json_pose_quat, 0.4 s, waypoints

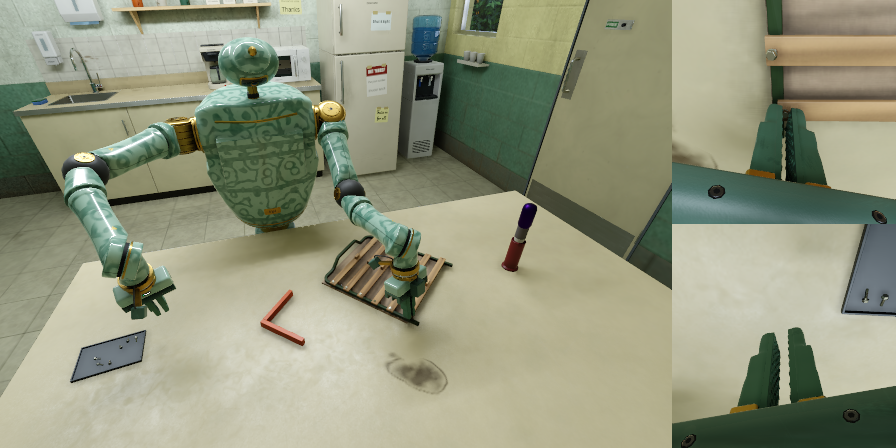R 542 -314 85, -26 -1 -97, 35 -93 -9, 9. L 684 296 33, 16 9 -98, -46 89 1, 5. Base. Camera 1193 -9 692, -81 19 -55, 25 97 -3
{"right": {"position": [0.542, -0.314, 0.085], "rotation": [0.020, -0.975, -0.181, 0.129], "gripper": 0.009}, "left": {"position": [0.684, 0.296, 0.033], "rotation": [0.091, -0.234, 0.968, 0.027], "gripper": 0.005}, "base": [0.000, 0.000, 0.000]}

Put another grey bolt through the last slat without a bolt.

{"right": {"gripper": 0.010}, "left": {"position": [0.684, 0.296, 0.032], "rotation": [0.092, -0.234, 0.967, 0.027]}}
